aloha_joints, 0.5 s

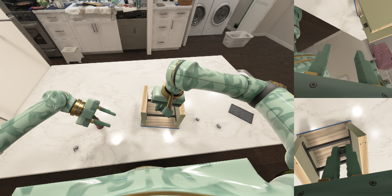R joints 67 37 -70 129 108 -115 -47, 354 -88 286, 11 20 -97, 14 97 21, 12. L joints 33 55 -46 112 129 -77 96, 348 137 237, -17 -80 -58, 72 -50 48, 45. Torso joints 411. Base. Camera 117 -8 680, 60 -6 -79, -11 -99 0
[0.579, 0.955, -0.811, 1.953, 2.253, -1.348, 1.683, 0.41, 1.166, 0.639, -1.220, 2.254, 1.878, -2.013, -0.826, 0.11, 0.411, 0.000, 0.000, 0.000]

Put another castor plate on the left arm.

[0.515, 1.097, -0.761, 1.957, 2.145, -1.621, 1.142, 0.41, 1.078, 0.865, -1.191, 2.187, 1.920, -2.050, -1.065, 0.00, 0.410, 0.000, 0.000, 0.000]
